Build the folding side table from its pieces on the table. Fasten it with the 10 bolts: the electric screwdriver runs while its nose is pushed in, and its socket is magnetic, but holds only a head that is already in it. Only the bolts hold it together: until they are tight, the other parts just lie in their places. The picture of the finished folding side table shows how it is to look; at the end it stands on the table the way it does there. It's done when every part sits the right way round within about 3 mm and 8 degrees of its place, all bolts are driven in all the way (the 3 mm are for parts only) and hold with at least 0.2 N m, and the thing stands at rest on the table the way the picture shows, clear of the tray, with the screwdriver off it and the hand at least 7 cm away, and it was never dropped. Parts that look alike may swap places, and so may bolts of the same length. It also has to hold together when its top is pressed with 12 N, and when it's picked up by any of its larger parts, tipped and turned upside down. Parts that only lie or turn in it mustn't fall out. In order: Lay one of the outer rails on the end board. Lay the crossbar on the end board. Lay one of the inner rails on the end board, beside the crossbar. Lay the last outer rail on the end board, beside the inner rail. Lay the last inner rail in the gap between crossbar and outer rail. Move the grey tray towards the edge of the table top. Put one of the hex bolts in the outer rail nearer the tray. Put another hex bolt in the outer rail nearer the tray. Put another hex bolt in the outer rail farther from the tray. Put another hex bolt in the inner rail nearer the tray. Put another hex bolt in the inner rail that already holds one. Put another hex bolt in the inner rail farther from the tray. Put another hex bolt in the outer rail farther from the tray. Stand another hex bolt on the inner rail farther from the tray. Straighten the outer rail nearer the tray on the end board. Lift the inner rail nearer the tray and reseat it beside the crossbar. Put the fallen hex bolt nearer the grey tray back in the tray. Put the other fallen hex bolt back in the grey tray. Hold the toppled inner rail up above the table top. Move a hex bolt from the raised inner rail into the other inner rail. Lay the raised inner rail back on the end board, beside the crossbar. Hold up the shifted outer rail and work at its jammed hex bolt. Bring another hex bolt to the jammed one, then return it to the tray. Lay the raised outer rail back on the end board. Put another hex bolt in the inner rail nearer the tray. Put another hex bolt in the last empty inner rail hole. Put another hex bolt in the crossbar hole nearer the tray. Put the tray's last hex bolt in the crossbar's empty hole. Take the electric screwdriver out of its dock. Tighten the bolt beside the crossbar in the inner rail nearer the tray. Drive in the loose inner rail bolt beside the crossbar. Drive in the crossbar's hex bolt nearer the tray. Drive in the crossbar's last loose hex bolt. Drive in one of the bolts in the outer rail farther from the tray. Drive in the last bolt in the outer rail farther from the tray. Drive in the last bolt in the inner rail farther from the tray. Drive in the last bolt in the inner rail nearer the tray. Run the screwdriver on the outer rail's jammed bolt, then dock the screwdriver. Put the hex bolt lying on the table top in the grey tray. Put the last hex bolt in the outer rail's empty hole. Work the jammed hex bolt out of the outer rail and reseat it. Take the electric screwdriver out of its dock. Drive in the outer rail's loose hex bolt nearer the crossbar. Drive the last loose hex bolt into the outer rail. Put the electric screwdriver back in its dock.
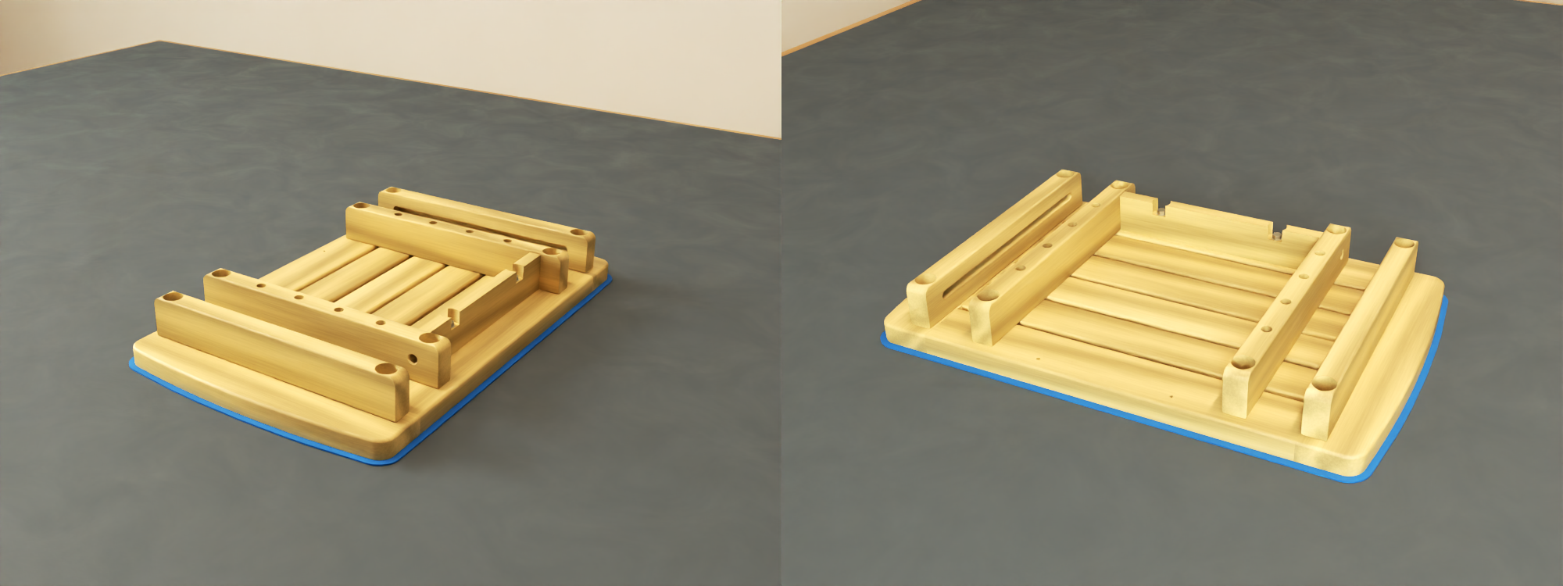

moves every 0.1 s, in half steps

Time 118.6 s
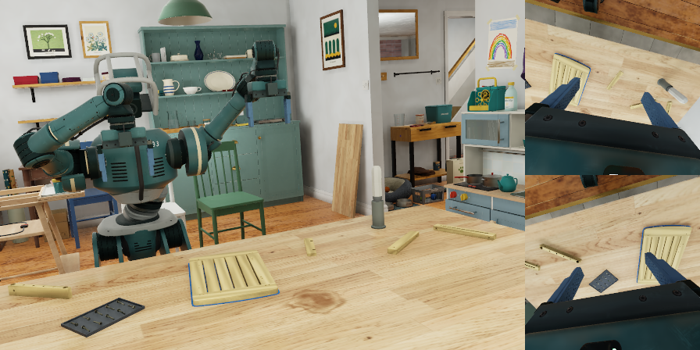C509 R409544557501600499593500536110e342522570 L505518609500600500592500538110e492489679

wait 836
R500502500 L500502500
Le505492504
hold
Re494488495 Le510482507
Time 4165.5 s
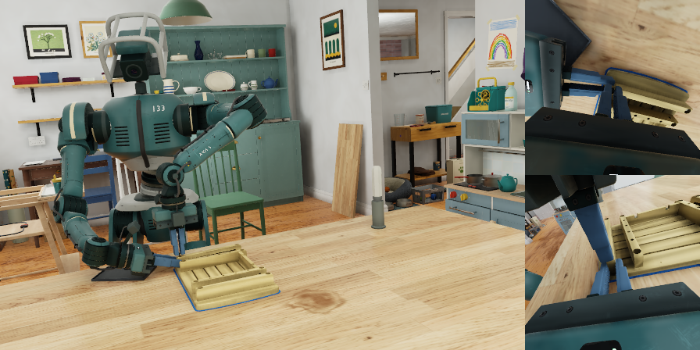C509 R437604555589532533534502406013e348572598 L437598556501600500591499542006e491507593

hold
hold
hold
hold
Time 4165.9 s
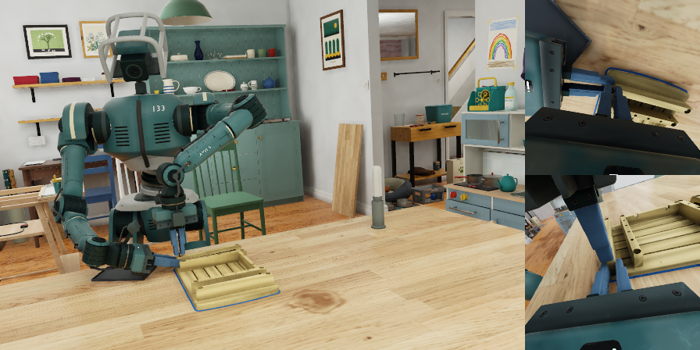C509 R437604555589532533534502406013e348572598 L437598556501600500591499542006e491507593

hold
hold
hold
hold
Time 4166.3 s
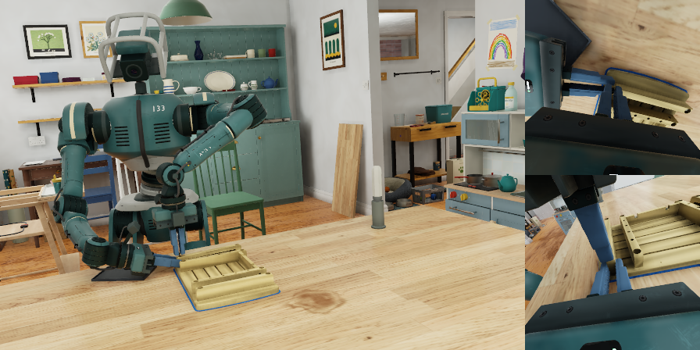C509 R437604555589532533534501406013e348572598 L437598556501600500591499542006e491507593

hold
hold
hold
hold
hold
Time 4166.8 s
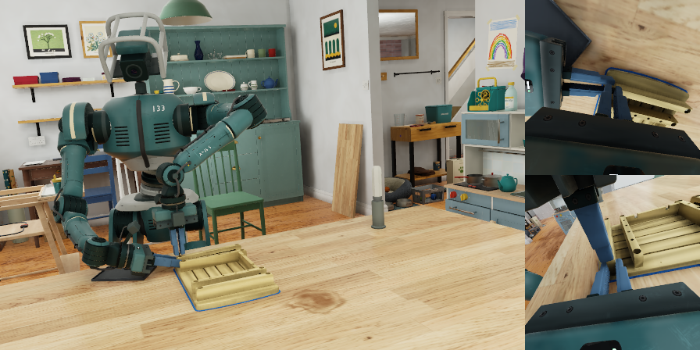C509 R437604555589532533534501406013e348572598 L437598556501600500591499542006e491507593

hold
hold
hold
hold
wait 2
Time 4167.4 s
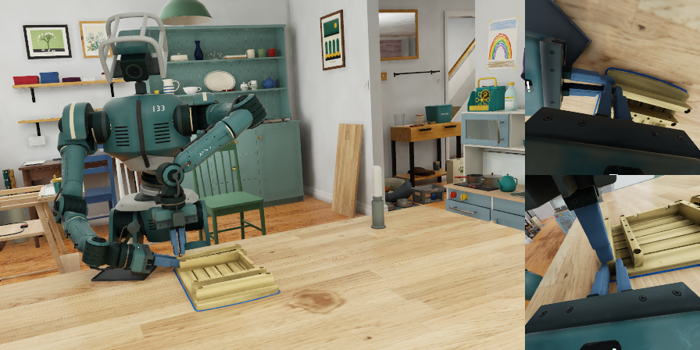C509 R437604555589532533534501406013e348572598 L437598556501600500591499542006e491507593

hold
hold
hold
hold
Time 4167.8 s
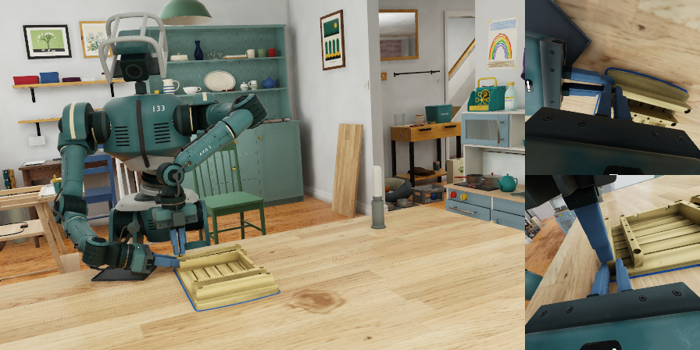C509 R437604555589532533534501406013e348572598 L437598556501600500591499542006e491507593

hold
hold
hold
hold
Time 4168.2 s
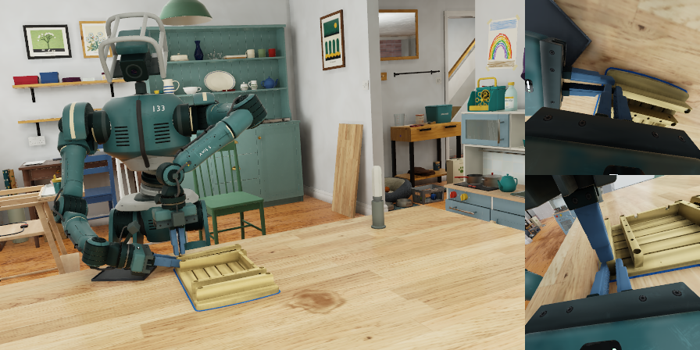C509 R437604555589532533534501406013e348572598 L437598556501600500591499542006e491507593

hold
hold
hold
hold
hold
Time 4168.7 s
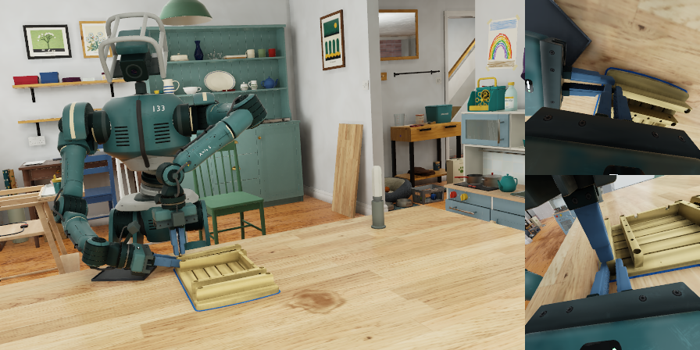C509 R437604555589532533534501406013e348572598 L437598556501600500591499542006e491507593

hold
hold
L501494498
hold
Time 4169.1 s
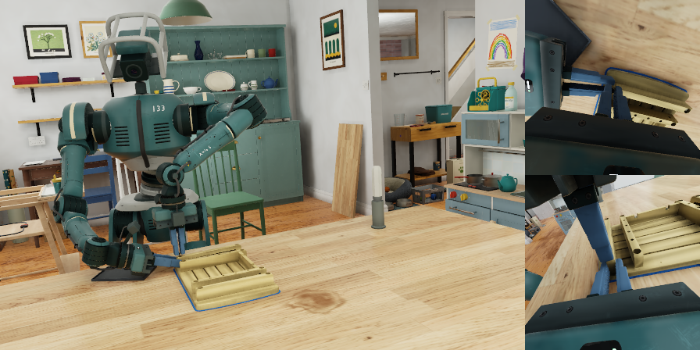C509 R437604555589532533534502406013e348572598 L437597556501600500591499542006e491507593

hold
hold
hold
hold
hold
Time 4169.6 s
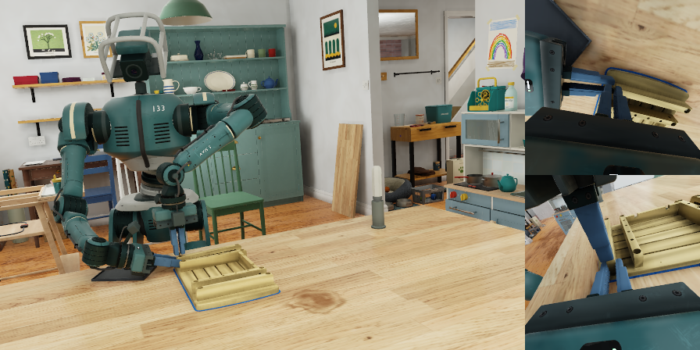C509 R437604555589532533534502406013e349572598 L437597556501600500591499542006e491507593

hold
hold
hold
hold
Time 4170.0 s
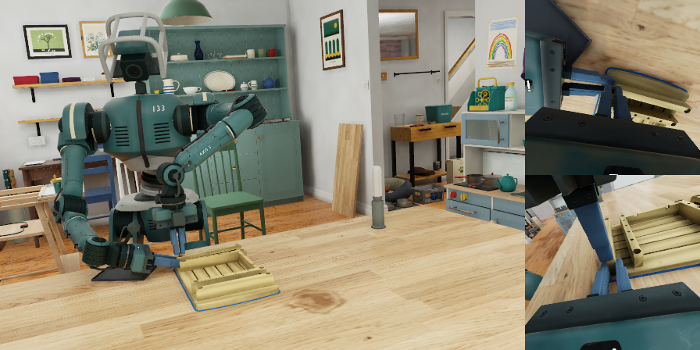C509 R437604555589532533534502406013e349572598 L437597556501600500591499542006e491507593

hold
hold
hold
hold
hold
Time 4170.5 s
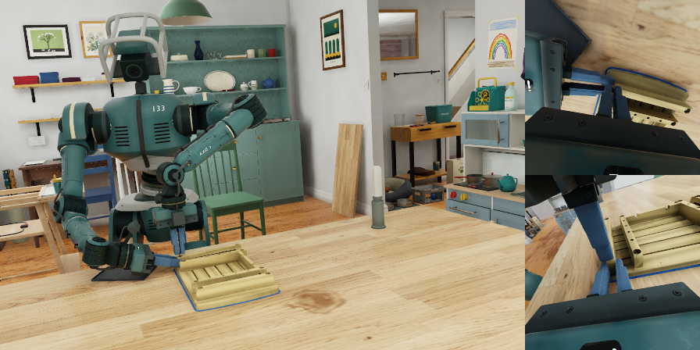C509 R437604555589532533534502406013e349572598 L437597556501600500591499542004e491507593

hold
hold
hold
hold
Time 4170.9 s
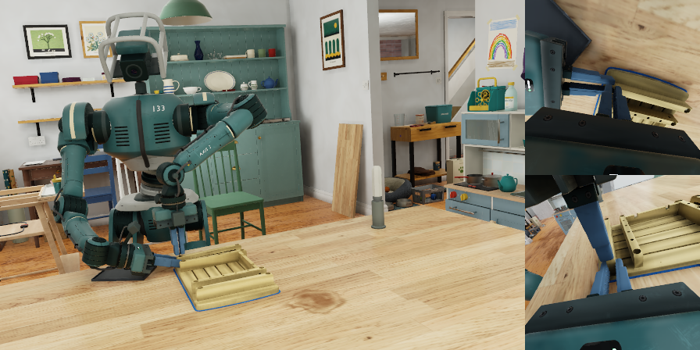C509 R437604555589532533534502406013e349572598 L437597556501600500591499542004e491507593

hold
hold
hold
hold
